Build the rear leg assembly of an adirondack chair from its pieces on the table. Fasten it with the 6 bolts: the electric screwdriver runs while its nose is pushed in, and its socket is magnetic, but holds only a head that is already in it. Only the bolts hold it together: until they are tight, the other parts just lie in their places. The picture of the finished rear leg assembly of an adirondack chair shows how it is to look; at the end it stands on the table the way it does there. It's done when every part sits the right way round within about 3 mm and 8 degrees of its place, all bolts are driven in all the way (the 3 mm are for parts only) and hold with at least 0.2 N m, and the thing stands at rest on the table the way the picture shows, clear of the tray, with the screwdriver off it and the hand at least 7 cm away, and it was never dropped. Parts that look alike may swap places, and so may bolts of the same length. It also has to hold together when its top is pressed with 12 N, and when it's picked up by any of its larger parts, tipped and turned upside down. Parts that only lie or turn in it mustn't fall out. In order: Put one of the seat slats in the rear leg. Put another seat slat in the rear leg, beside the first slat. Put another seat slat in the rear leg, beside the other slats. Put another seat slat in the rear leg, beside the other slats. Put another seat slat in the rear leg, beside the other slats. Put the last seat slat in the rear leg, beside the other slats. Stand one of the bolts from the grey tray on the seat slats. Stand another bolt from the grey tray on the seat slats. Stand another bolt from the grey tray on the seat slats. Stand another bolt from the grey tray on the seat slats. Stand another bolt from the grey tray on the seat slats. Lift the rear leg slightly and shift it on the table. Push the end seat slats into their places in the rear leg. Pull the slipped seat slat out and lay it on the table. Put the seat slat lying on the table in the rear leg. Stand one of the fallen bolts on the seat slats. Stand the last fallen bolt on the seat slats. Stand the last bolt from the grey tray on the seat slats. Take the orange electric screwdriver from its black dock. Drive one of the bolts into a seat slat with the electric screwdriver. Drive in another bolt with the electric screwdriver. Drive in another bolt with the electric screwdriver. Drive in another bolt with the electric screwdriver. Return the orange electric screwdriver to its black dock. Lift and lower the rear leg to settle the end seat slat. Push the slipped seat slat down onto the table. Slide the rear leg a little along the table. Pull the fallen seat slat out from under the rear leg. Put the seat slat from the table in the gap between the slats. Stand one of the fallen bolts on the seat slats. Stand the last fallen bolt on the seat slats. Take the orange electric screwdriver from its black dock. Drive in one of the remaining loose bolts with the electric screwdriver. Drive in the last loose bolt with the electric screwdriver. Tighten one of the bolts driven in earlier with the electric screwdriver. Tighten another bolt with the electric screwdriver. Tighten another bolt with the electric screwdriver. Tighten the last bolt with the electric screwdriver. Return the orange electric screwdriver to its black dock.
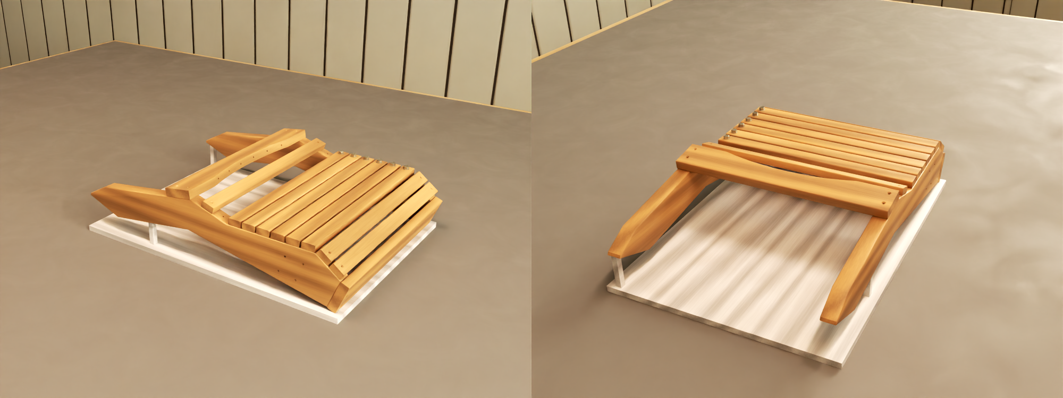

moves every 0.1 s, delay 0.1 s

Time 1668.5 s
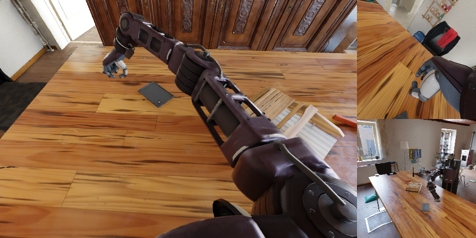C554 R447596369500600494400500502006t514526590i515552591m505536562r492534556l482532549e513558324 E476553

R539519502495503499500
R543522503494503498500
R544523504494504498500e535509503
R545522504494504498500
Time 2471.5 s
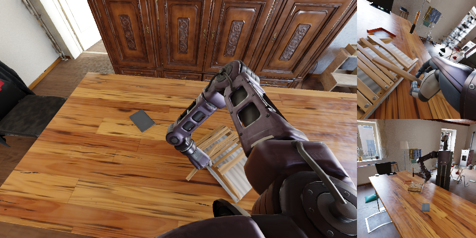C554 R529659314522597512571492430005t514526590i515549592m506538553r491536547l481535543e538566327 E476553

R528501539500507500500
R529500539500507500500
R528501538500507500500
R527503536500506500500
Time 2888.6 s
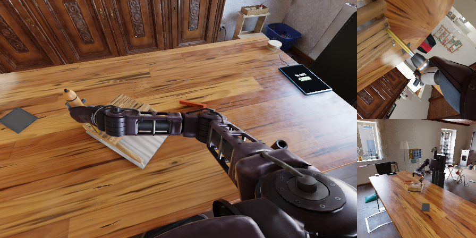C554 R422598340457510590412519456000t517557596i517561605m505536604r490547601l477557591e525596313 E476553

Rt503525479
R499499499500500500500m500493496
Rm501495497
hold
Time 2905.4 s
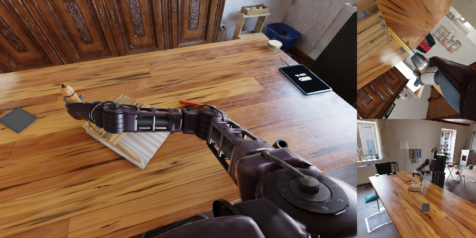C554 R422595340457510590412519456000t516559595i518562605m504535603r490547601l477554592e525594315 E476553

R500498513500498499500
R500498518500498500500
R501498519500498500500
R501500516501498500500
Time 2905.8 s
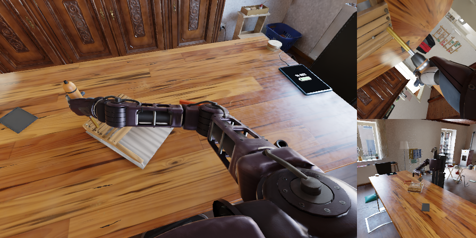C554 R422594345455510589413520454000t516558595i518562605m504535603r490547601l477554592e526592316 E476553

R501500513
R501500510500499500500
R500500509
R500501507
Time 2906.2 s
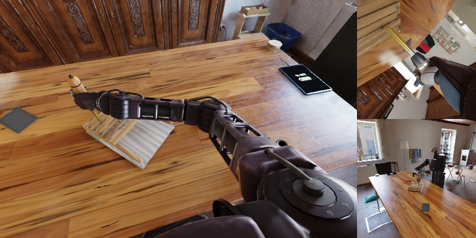C554 R423595351453509588414520453000t516558595i518562605m504535603r490547601l477554592e527589318 E476553

R500500505
R500499502
hold
hold
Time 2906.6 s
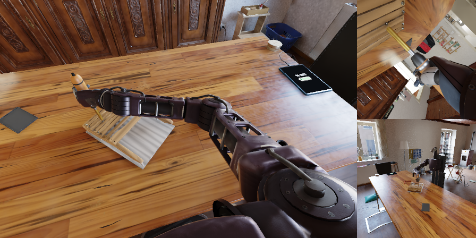C554 R423595354453509588414520452000t516558595i518562605m504535603r490547601l477554592e527588318 E476553

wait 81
Ri499485497
hold
hold
R500499498t505526476
R500500497
R500500496500500499500
R500500496
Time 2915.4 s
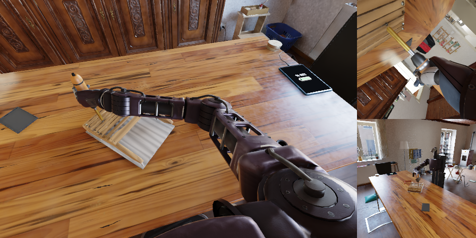C554 R423595353453509588414520452000t516558595i518562605m504535603r490547601l477554592e527588318 E476553

R499500496
hold
hold
hold
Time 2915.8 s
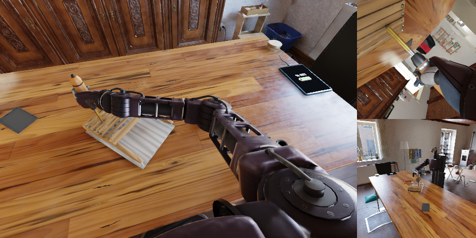C554 R423596353453509588414520452000t516558595i518562605m504535603r490547601l477554592e527589318 E476553

hold
hold
hold
hold
hold
hold
hold
hold
hold
R500499498
hold
hold
hold
hold
hold
hold
hold
hold
hold
hold
hold
hold
hold
hold
hold
hold
Rt504526476
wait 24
R499499499
R499500499
R499501499
R500502498
hold
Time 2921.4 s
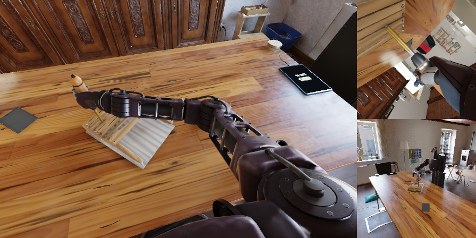C554 R423596353453509588414521452000t516558595i518562605m504535603r490547601l477554592e527589318 E476553

R500501498
hold
R500501499
R500501499
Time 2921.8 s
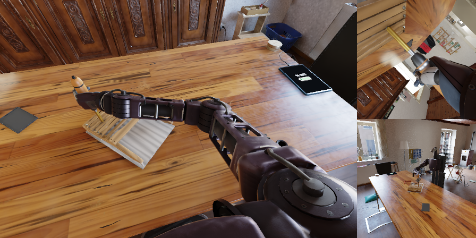C554 R423597353453509588414521452000t516558595i518562605m504535603r490547601l477554592e527590318 E476553

R500502498
hold
R499502499m500495497
R499502499
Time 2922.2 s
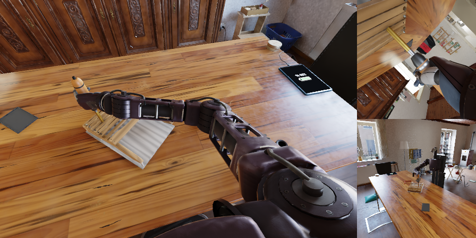C554 R423597353453509588414520452000t516558595i518562605m504535603r490547601l477554592e527590318 E476553

hold
R500503499
R500503499m500495498
R500504499
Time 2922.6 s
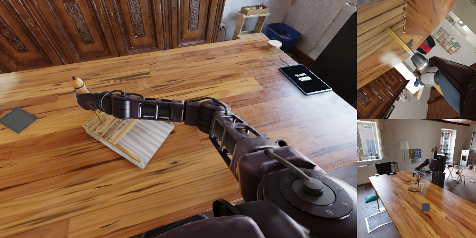C554 R423598353453509588414520452000t516558595i518562605m504535603r490547601l477554592e527590318 E476553

R500503499
hold
hold
hold
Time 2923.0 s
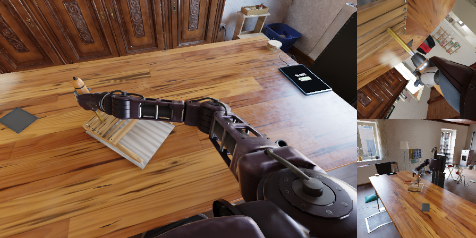C554 R423598353453510588414520452000t516558595i518562605m504536603r490547601l477554592e527590318 E476553

R500501499
R500499499l500499500
R500498499
R500497498
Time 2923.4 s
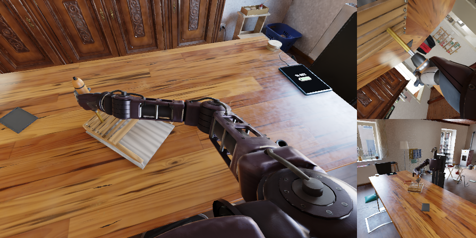C554 R423598353453510588414520452000t516558595i518562605m504536603r490547601l477554592e527590318 E476553

R500495498
R499493498
R499492499
R499492498
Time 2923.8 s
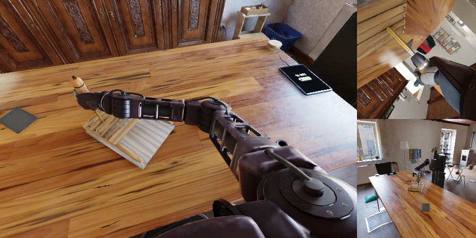C554 R423597353453509588414520453000t516558595i518562605m504536603r490547601l477554592e527589318 E476553

R500492498
R500492498
R500492499
R500493499
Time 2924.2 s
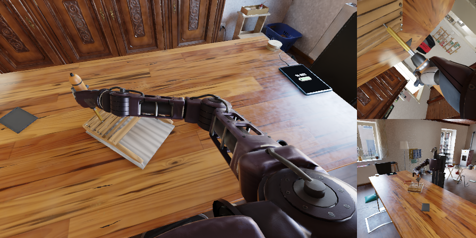C554 R423594352453509588414521452000t516558595i518562605m504536603r490547601l477554592e527588319 E476553

hold
R499497498
hold
Rm501494497
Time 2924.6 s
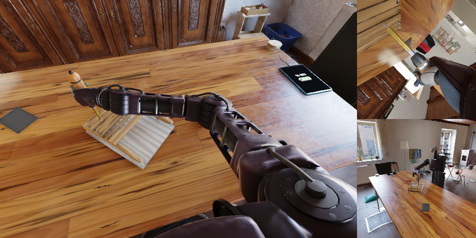C554 R423592352453509588414521452000t516558595i518562605m504536603r490547601l477554592e527587319 E476553

R500499499
hold
Rm501495497
hold
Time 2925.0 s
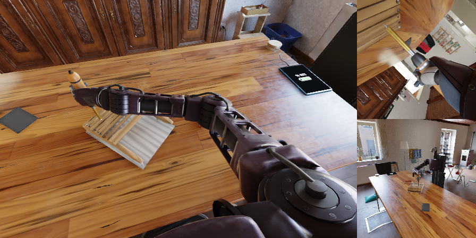C554 R423592352453509588414520452000t516558595i518562605m503535603r490547601l477554592e527587319 E476553

hold
hold
hold
hold
hold
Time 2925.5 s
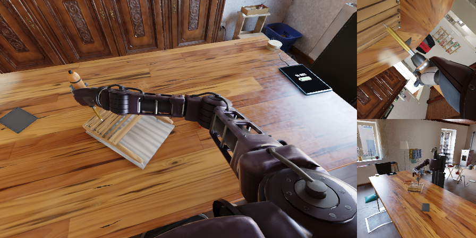C554 R423592352453509588414520452000t516558595i518562605m504535603r490547601l477554592e527587319 E476553

hold
hold
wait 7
Rm500496498
hold
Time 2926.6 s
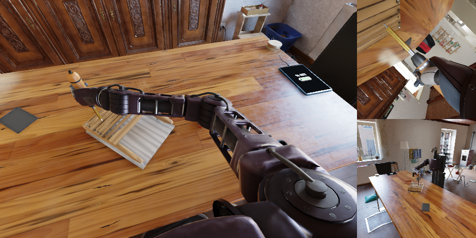C554 R423592352453509588414520452000t516558595i518562605m504535603r490547601l477554592e527587319 E476553

hold
Rm500494497
hold
hold
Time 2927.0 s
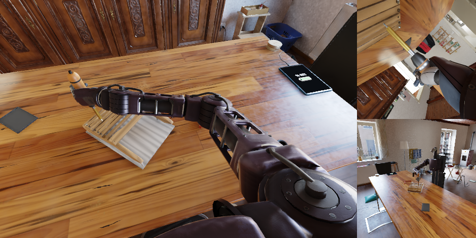C554 R423592352453509588414520452000t516558595i518562605m504535603r490547601l477554592e527587319 E476553

Rm501496498
hold
hold
hold
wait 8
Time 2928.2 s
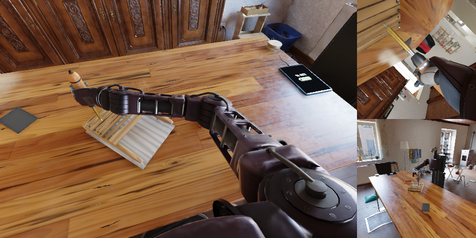C554 R423592352453509588414520452000t516558595i518562605m503535603r490547601l477554592e527587319 E476553

hold
hold
hold
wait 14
R498499497
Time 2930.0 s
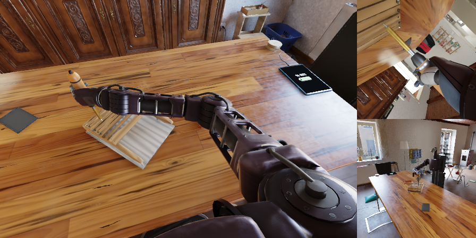C554 R423592352453509588414520452000t516558595i518562605m503535603r490547601l477554592e527587319 E476553

R496499495
R492499491
R489499487m501496499
R487498484
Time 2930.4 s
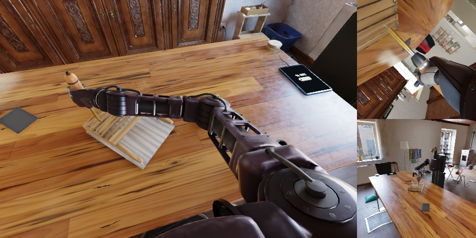C554 R421592351453509588414521452000t516558595i518562605m503535603r490547601l477554592e526587319 E476553

R487498483m501496498
R489499485t504526476m501494497
R491501488m501494496
R494502492m501495497
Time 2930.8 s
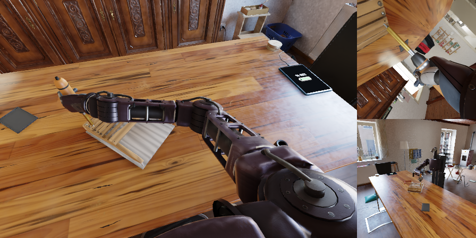C554 R416592345453509588414521453000t516558595i518562605m504536604r490547601l477554592e521589317 E476553

R496502495
hold
hold
hold
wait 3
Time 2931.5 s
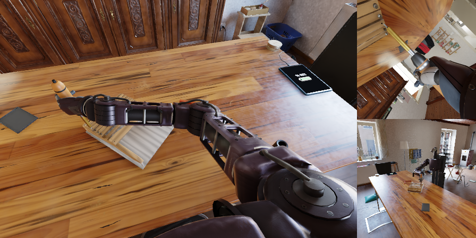C554 R415593344453509588414520452000t516558595i518562605m503535603r490547601l477554592e519590316 E476553

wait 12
Rl499499499
hold
hold
Rl500501500
hold
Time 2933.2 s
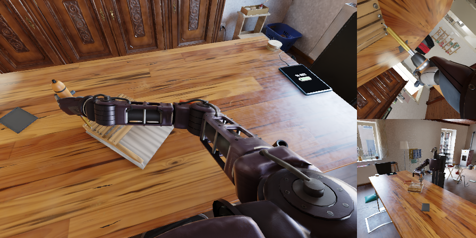C554 R415593344453509588414520452000t516558595i518562605m503535603r490547601l476553591e519590316 E476553

Rl501501500
hold
hold
Rl500501500
hold
Rt504526476
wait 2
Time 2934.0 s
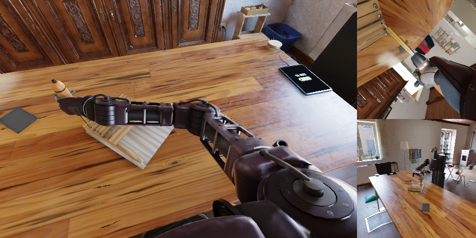C554 R415593344453509588414521452000t516558595i518562605m503535603r490547601l477555591e519590316 E476553

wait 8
Rm501495498
hold
hold
Rt504526475
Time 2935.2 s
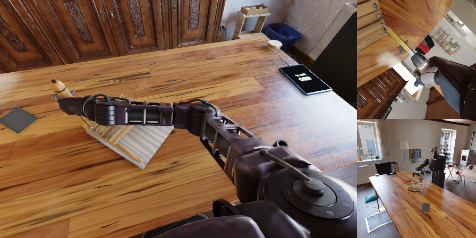C554 R415593344453509588414520452000t516558595i518562605m504536604r490547601l477555591e519590316 E476553

Ri499485497m500495497l501501500
hold
Rt503526476
Rm499496498
Rl500501500
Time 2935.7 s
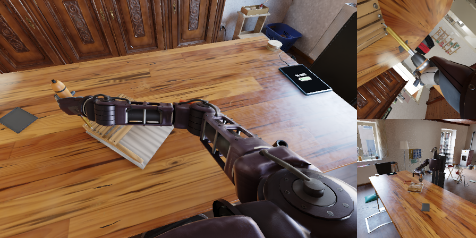C554 R415593344453509588414521452000t516559595i517562605m505536603r490547601l477556591e519590316 E476553

Rm500495498
Rm501493497l499501500
Rm502493496
hold
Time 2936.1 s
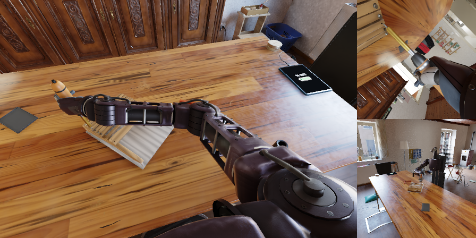C554 R415593344453509588414520452000t515558595i517562605m503536604r490547601l477557591e519590316 E476553

Rt505526476
Rm501495498
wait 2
Rm501494497
Rm501494496
hold
